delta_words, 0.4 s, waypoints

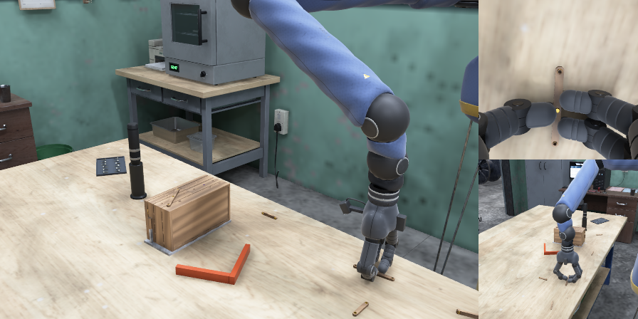R 294 589 836, 2 100 3, 57 -3 82, 1, tips 0 -13 158, 15 10 160, -15 10 160. Base. Camera 593, 0 37 93, 100 0 0

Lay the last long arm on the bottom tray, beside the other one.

R left 1 up 8 close 1t500504498i500497499m500497499 B500500500
